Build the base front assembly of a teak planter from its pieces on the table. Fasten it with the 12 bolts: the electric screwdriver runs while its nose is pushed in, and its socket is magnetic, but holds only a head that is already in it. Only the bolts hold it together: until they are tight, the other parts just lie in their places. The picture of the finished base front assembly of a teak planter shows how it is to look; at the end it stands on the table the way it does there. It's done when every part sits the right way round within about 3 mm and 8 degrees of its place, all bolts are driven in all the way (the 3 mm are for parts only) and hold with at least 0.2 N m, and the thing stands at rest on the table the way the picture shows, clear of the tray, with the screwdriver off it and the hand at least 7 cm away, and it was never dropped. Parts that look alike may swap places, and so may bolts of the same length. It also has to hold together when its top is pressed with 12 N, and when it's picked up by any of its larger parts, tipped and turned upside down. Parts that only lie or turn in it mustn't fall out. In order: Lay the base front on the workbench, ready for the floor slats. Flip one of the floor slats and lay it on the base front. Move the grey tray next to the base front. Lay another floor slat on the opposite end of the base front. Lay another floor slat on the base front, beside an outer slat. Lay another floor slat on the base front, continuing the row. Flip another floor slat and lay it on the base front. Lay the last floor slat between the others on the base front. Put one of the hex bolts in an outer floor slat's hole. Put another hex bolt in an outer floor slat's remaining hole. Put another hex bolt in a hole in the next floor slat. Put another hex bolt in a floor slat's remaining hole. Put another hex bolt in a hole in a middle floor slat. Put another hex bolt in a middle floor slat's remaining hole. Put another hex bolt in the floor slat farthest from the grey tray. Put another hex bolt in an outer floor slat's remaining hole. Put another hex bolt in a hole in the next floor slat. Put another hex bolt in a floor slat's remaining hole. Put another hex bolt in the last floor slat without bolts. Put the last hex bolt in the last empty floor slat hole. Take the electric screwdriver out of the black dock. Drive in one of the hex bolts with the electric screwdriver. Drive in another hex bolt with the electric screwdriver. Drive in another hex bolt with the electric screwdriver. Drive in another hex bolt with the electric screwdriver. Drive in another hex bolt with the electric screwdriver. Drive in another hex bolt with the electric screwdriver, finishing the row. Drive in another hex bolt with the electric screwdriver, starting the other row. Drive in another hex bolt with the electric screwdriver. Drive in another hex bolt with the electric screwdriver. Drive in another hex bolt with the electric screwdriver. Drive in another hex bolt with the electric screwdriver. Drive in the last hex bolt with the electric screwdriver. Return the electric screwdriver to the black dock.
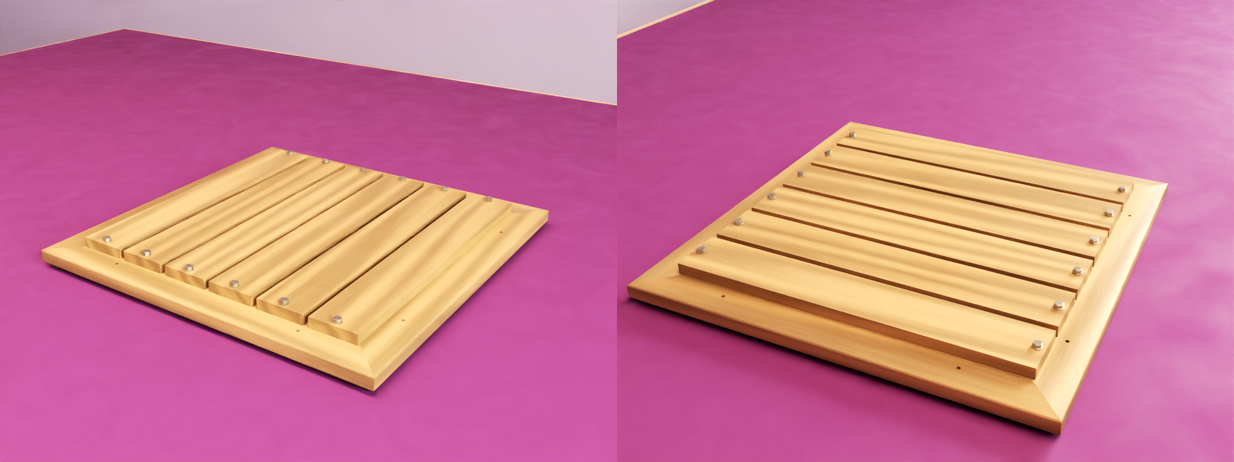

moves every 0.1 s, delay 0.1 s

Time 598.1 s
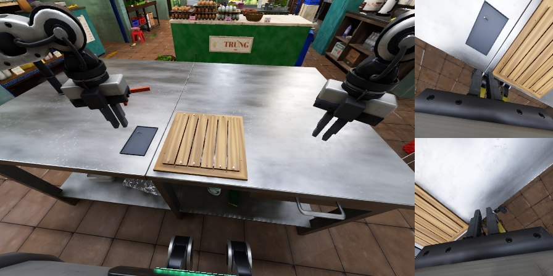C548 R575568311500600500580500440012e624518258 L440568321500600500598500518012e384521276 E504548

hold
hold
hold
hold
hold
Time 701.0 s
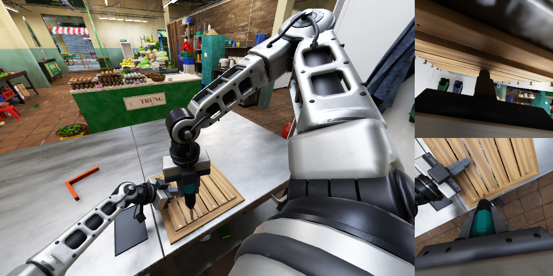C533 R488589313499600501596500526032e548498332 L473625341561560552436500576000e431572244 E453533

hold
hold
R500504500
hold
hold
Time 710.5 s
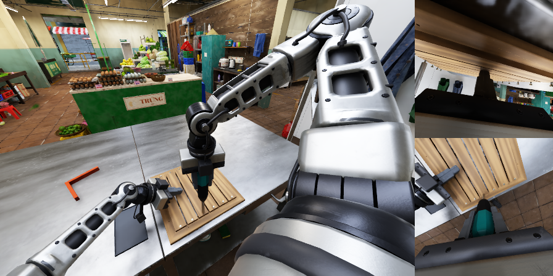C533 R497588319500600501596500526032e559497329 L473625341561560552436500576000e431572244 E453533

hold
R500503500
R500504500
hold
hold
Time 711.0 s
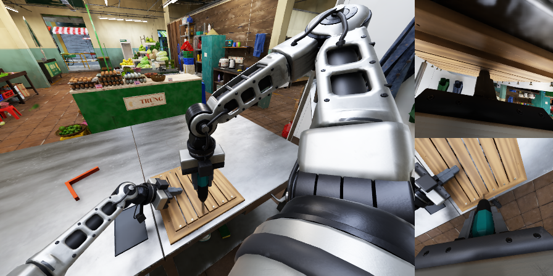C533 R497588318500600501596500526032e559497329 L473625341561560552436500576000e431572244 E453533

R500504500
hold
hold
hold
hold
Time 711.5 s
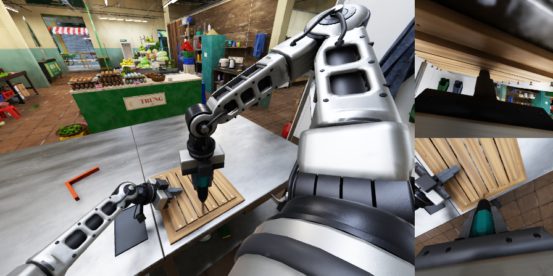C533 R497588318500600501596500526032e558497329 L473625341561560552436500576000e431572244 E453533

R500504500
hold
hold
R501504501
hold
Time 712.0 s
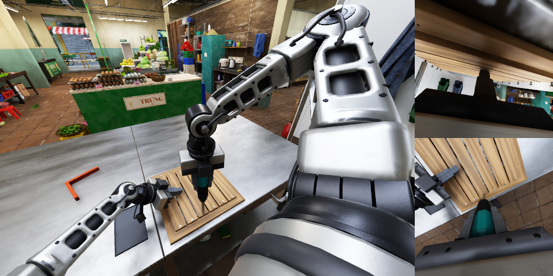C533 R497589318500600501596500526032e558497329 L473625341561560552436500576000e431572244 E453533

R500504500
R500504500
hold
hold
hold
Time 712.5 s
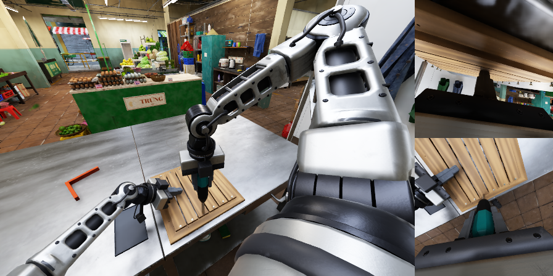C533 R497589319500600501596500527032e558497329 L473625341561560552436500576000e431572244 E453533

R500504500
hold
R500505500
hold
hold
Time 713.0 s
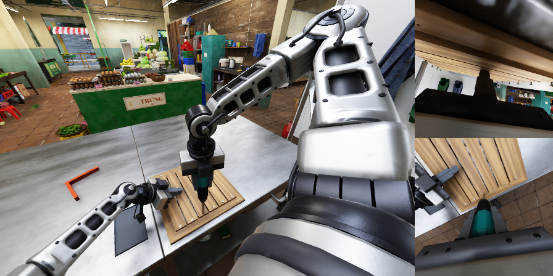C533 R497589319500600501596500526032e558497329 L473625341561560552436500576000e431572244 E453533

hold
hold
hold
R501503500
hold
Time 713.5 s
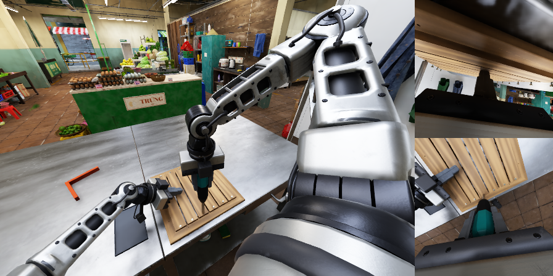C533 R497589319500600501596500526032e558497329 L473625341561560552436500576000e431572244 E453533

R500504500
hold
R500504500
hold
R500505500
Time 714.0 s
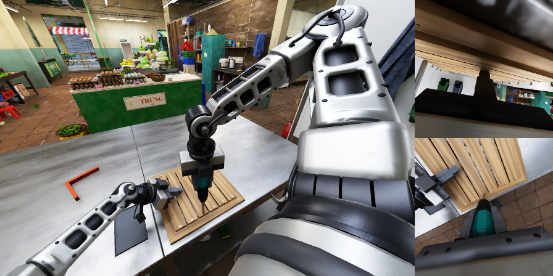C533 R497589318500600501596500526032e558497329 L473625341561560552436500576000e431572244 E453533

hold
hold
hold
hold
hold
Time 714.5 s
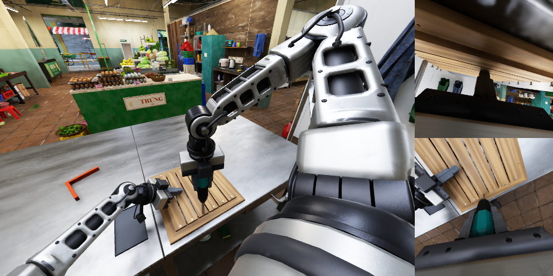C533 R497589319500600501596500526032e558497330 L473625341561560552436500576000e431572244 E453533

hold
hold
hold
hold
R501504500
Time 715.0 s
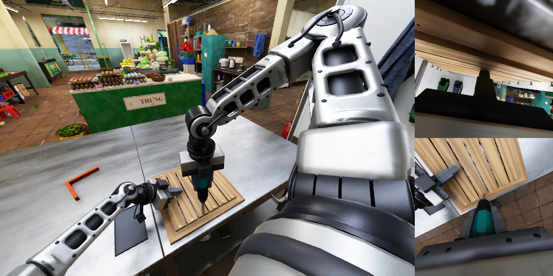C533 R497590319500600501596500526032e558497330 L473625341561560552436500576000e431572244 E453533

hold
R500505500
R500504500
hold
hold
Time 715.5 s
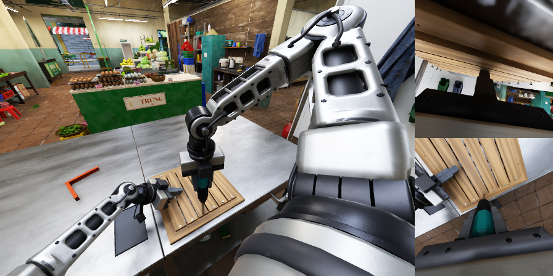C533 R497590319500600501596500526032e558497330 L473625341561560552436500576000e431572244 E453533

hold
hold
R500504500
hold
hold
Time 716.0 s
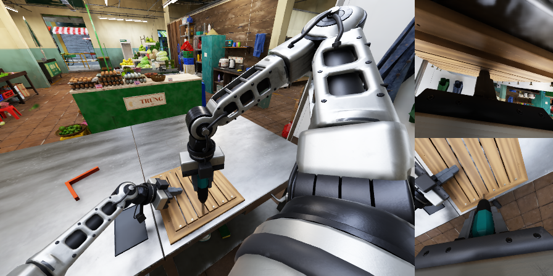C533 R497590319500600501596500527032e558497330 L473625341561560552436500576000e431572244 E453533

hold
R501505500
hold
hold
R500504500
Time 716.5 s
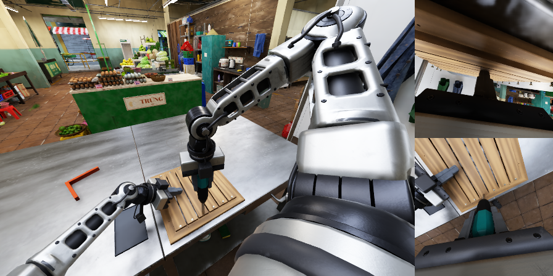C533 R497590319500600501596500527032e558498330 L473625341561560552436500576000e431572244 E453533

hold
R500505500
hold
hold
hold
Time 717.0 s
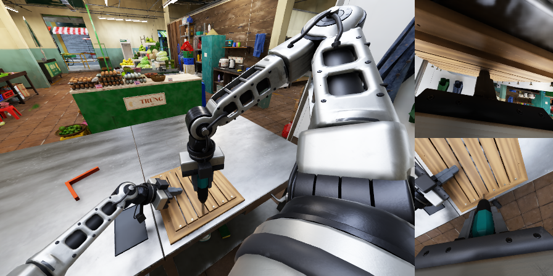C533 R497590319500600501596500527032e558497330 L473625341561560552436500576000e431572244 E453533

hold
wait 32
R501504500
R501502500
R500498500
R500490500
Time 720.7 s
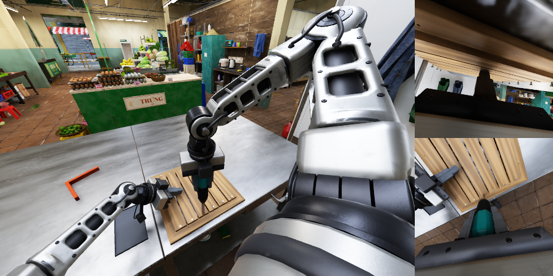C533 R497590319500600501596500526032e558498330 L473625341561560552436500577000e431572244 E453533

R501485501
R503483502
R506487504
R513493508
R519499511
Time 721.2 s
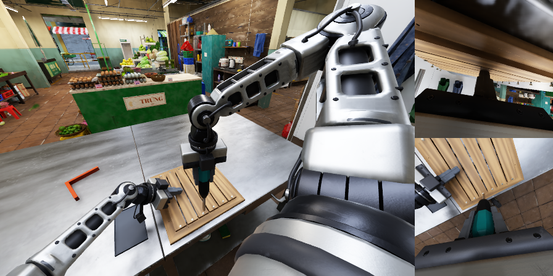C533 R499583320499600500596500526032e566499327 L473625341561560552436500576000e431572244 E453533

R519503511
R514504508
R507503504
R503502501
hold
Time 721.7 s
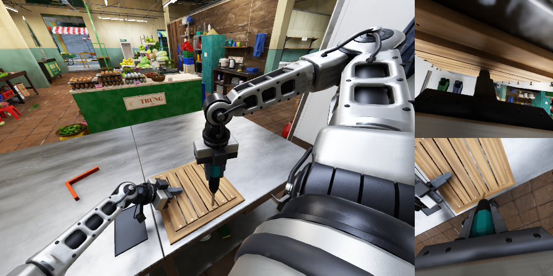C533 R506584324499600500596501526032e574505326 L473625341561560552436500576000e431572244 E453533

hold
hold
hold
Re501505502
hold
R500501501
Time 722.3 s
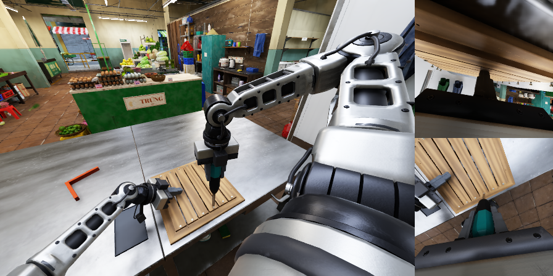C533 R506585324500600500596500526032e575506326 L473625341561560552436500576000e431572244 E453533

R499503501
R499504500
R500505500
R500505500
R500505500
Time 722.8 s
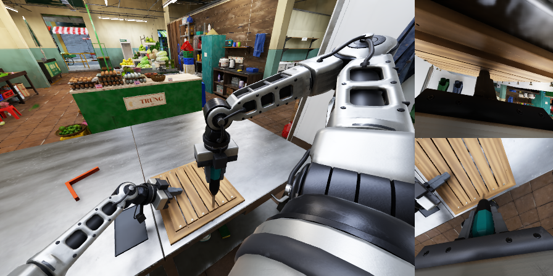C533 R506587324500600501596500526032e574507327 L473625341561560552436500576000e431572244 E453533

R500505500
hold
hold
R500503500
R500504499
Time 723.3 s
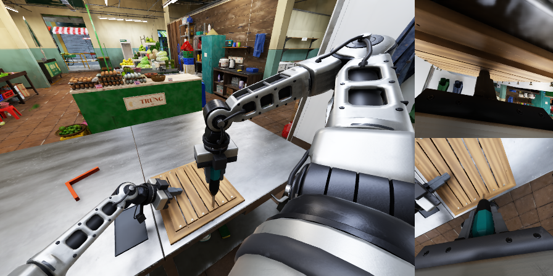C533 R506588324500600502596500526032e574507327 L473625341561560552436500576000e431572244 E453533

hold
R500504499
hold
R499504500
hold
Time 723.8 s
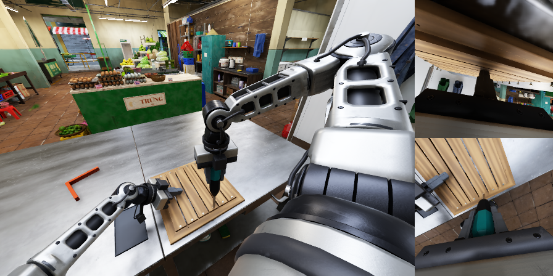C533 R506588324501600500596499526032e573507327 L473625341561560552436500576000e431572244 E453533

R500504500
hold
hold
R499505499
hold
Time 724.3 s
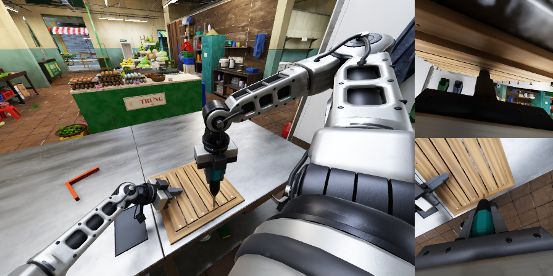C533 R507588324501600501596499526032e573506327 L473625341561560552436500576000e431572244 E453533

hold
hold
hold
R500504498
hold
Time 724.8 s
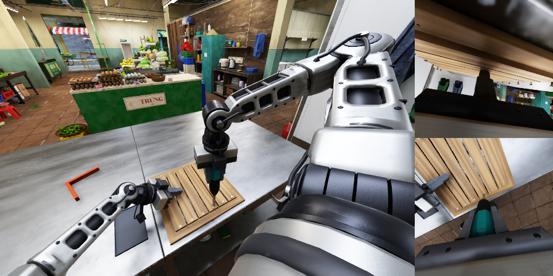C533 R506588324501600502596499526032e573506327 L473625341561560552436500576000e431572244 E453533

hold
R500505501
hold
hold
hold
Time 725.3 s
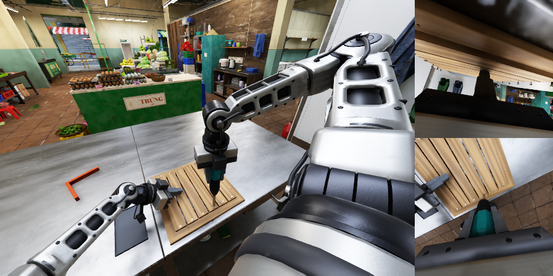C533 R507588324501600502596498526032e573506327 L473625341561560552436500576000e431572244 E453533

R498504500
R499504501
hold
R501505499
hold
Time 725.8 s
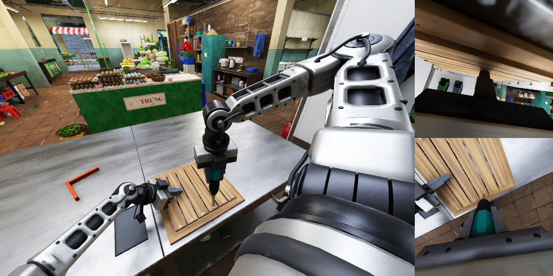C533 R506588325501600502596499526032e573507327 L473625341561560552436500576000e431572244 E453533

hold
R498504500
hold
R500504500
R500505499
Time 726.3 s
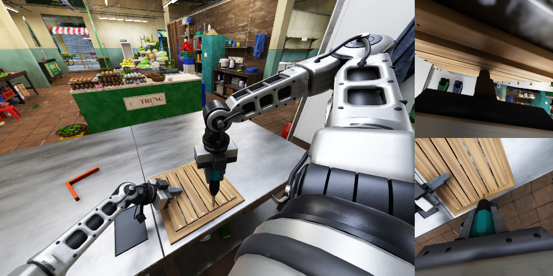C533 R507588324501600502596499526032e573507327 L473625341561560552436500576000e431572244 E453533

R499505499
hold
hold
hold
hold
